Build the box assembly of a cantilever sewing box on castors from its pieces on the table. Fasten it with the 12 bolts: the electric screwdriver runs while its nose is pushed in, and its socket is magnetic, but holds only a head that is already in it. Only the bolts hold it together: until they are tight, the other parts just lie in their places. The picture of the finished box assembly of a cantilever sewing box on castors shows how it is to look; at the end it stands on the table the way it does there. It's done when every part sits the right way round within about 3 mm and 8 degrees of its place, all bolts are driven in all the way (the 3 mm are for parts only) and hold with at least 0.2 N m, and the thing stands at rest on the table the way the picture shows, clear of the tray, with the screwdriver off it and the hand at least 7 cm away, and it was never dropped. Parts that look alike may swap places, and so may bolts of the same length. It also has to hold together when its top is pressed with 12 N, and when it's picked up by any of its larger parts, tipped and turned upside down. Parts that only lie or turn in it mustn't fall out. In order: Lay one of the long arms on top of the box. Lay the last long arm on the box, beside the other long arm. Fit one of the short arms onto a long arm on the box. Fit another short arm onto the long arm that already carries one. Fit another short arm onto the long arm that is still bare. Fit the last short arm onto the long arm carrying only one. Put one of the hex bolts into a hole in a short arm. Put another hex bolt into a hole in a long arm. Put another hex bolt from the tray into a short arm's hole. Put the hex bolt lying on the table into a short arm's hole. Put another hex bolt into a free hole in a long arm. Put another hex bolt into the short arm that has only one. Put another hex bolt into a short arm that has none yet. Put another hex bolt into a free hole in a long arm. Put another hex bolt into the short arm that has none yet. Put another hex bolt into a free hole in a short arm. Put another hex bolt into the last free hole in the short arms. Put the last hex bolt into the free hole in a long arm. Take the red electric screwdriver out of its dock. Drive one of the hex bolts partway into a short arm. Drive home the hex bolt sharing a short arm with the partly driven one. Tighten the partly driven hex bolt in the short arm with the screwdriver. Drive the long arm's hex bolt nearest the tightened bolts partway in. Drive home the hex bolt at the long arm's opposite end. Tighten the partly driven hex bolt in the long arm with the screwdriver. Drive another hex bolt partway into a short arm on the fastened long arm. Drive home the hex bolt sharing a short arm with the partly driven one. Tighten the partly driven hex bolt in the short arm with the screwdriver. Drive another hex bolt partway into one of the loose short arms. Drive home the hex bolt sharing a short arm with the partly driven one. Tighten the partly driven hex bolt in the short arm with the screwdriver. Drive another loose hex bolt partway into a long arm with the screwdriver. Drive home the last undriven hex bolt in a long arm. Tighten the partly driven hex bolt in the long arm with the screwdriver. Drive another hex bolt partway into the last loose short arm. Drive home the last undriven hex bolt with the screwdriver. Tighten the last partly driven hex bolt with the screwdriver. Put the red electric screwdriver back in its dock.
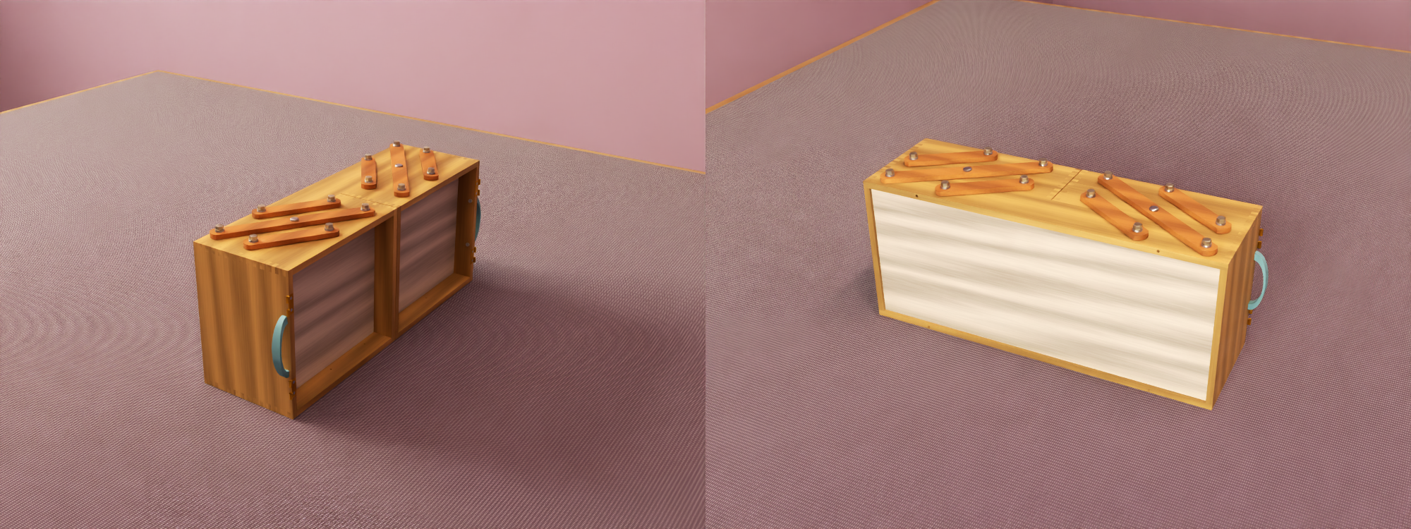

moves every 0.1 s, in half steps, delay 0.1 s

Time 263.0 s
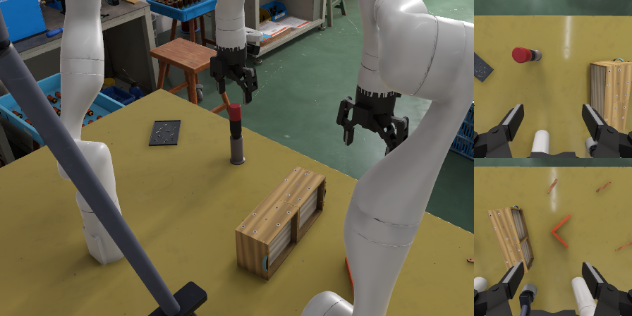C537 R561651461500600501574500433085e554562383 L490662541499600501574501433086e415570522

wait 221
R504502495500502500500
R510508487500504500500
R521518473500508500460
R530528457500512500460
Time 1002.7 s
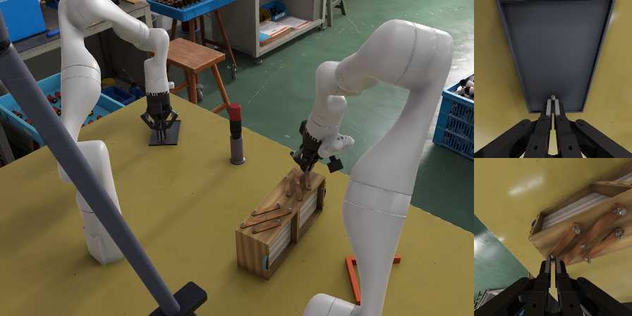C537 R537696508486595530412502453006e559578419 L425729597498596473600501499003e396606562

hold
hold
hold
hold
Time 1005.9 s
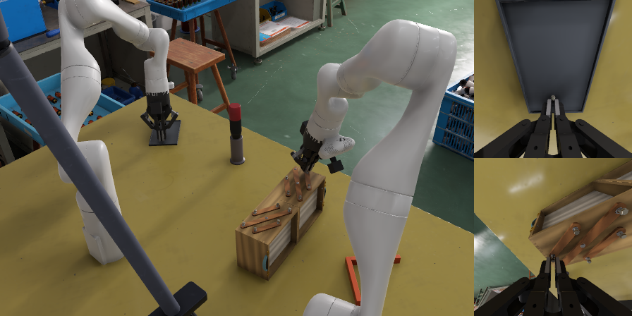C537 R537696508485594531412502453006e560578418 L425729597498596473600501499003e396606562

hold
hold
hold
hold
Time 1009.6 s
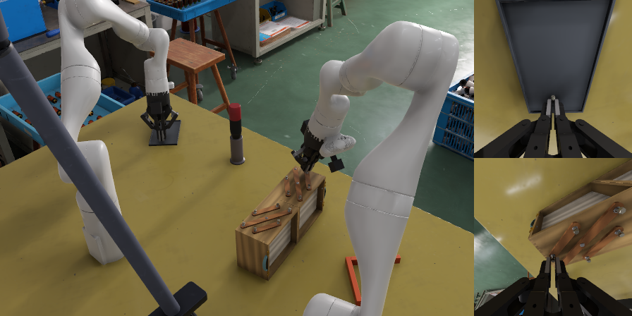C537 R538696508484594529412499453006e561579419 L425729597498596473600501499003e396606562

hold
hold
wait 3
R500500500500500500508
hold
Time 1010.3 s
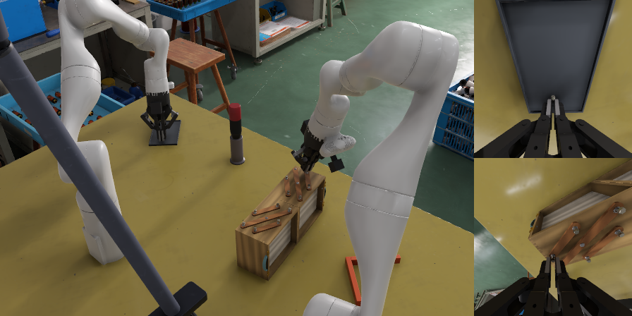C537 R538696508484594529412499453006e561579419 L425729597498596473600501499003e396606562

hold
hold
hold
hold
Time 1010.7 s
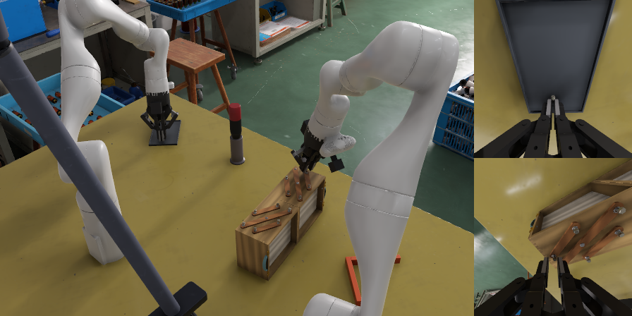C537 R538696508484594529412499453014e561579419 L425729597498596473600501499003e396606562

hold
hold
hold
hold
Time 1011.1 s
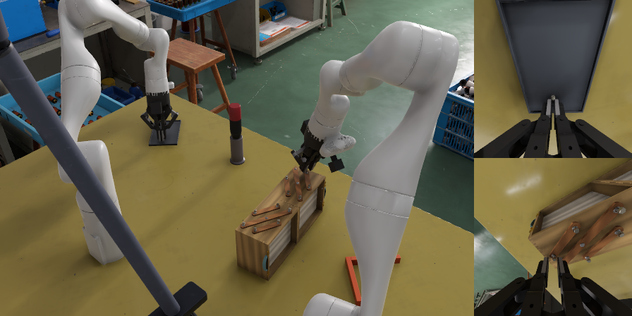C537 R538696508484594529412499453014e561579419 L425729597498596473600501499003e396606562

hold
hold
hold
hold
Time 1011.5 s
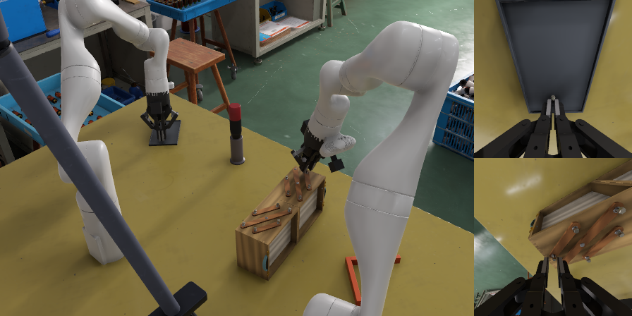C537 R538696508484594529412499453014e561579419 L425729597498596473600501499003e396606562

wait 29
L498502499
R500498500 L500498500
R500494500 L500490500
R497482498 L501476498499498502500
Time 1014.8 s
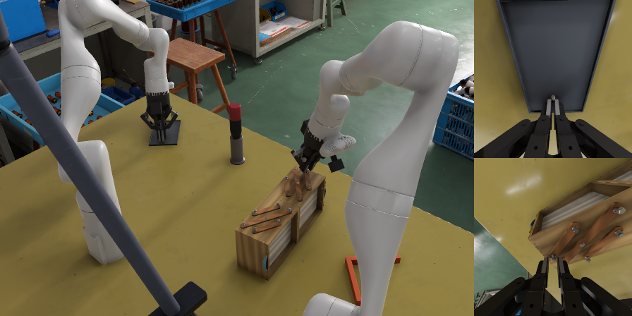C537 R538696508484594529412499453014e561579419 L425729597498596473600501499003e396606562

R489472494 L505460496499494502500
R473460487 L511454488498486503500
R454454475 L516454479495476504500
R437446467500500497500 L519456475494470505500
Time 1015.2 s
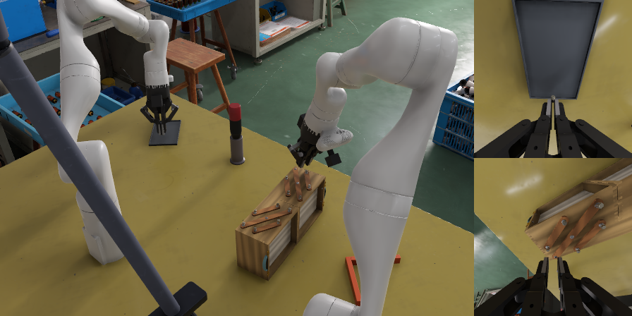C537 R534689506484594529411499453014e559577416 L427721595499596471600503506003e397603560

R430448464500500497506 L521460473492466507500
R425454460 L526462472490464507500
R429462461498500499500 L525464471490464507500
R439476471498500499500 L522462471491464508500
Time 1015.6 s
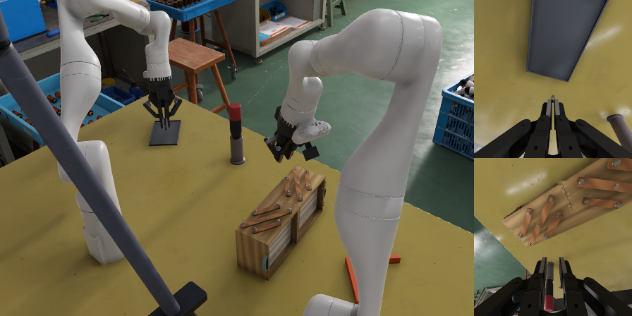C537 R519679498485594529411500454020e550569407 L431713589502594466595509530003e399597556

R457490484 L523462470488464509500
R476506495 L525460471488464509500
R488510503 L525462471488464509500
R496512505 L525460471490464510500
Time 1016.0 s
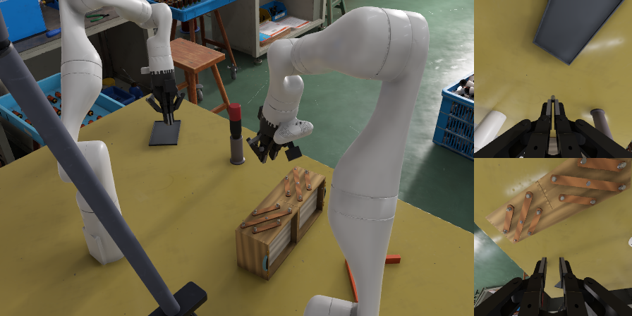C537 R511677495486595529411501454020e545567405 L436704583506592460583518553003e402593553

R500506503 L525462471489466512500
L523460473487466510500
L523460473487466510500
L523462473489466512500
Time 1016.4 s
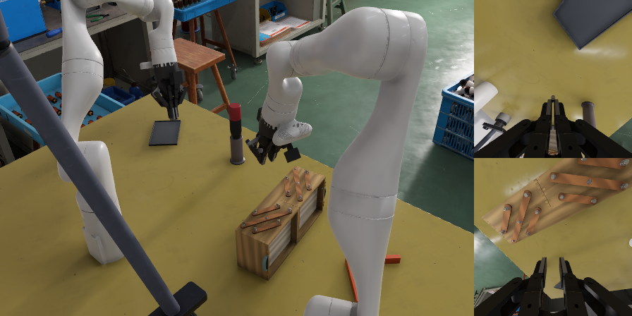C537 R511679495485595529411500454020e544568406 L441696577510589455565529570003e405589549

L525462471487466513500
L523462473486466512500
L523460473486466512500
L523464473487466513500
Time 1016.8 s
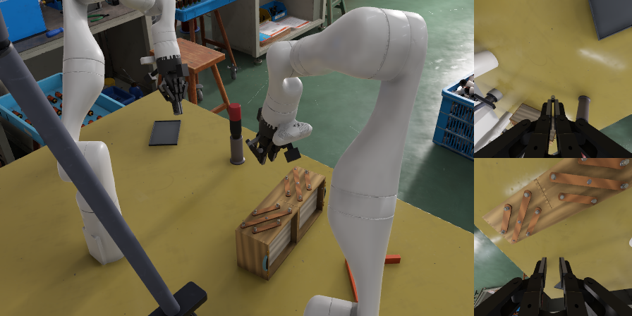C537 R511679495485595529411500453020e545568406 L446688571514585450543540581003e408585545

L527472468485468513500
L530482465485468513500
L532490464486468515500
L534494463485468516500
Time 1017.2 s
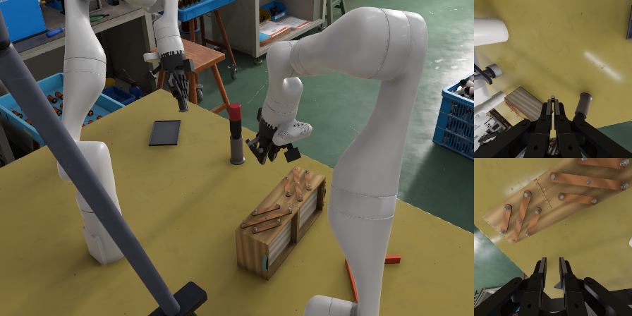C537 R511679495485595529411500453020e545568406 L452682564518582445518552583003e411583542

L535496461483470515500
L536498460483470515500
L537500458485470516500
L534502458484470518500
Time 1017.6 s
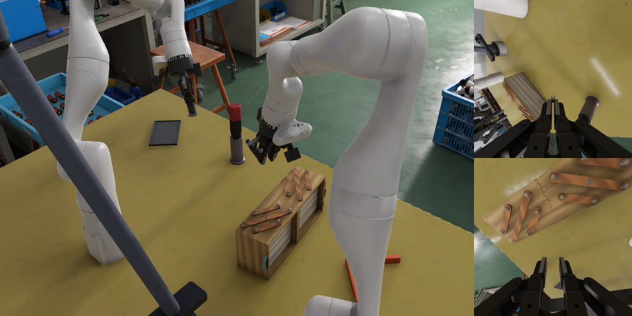C537 R511679495485595529411500453020e545568406 L460682556521577440493562578003e415581540

L536500457484470518500
L536500457484470518500
L537498458484470518500
L534500458482472517500
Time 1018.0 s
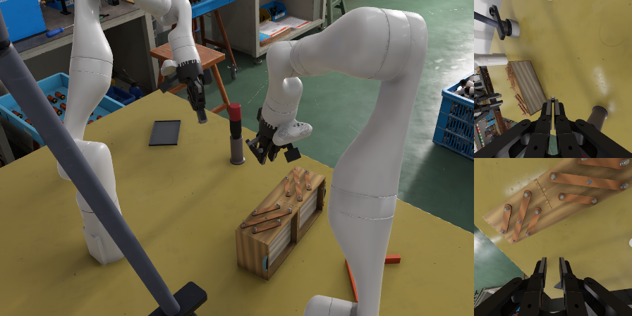C537 R511679495485595529411500453020e545568406 L468682547525573436468568566003e420580538

L533498460482472517500
L533498460483472519500
L535496461483472519500
L536498460483474519500
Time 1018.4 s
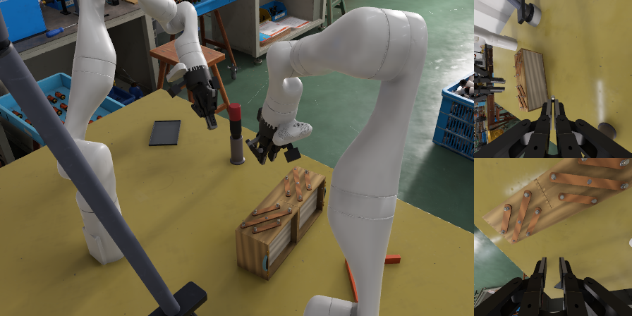C537 R511679495485595529411500453020e545568406 L475681538528568433447570548003e424579536

L533500460483474519500
L534500458481474521500
L535500461481474521500
L536498460480474520500
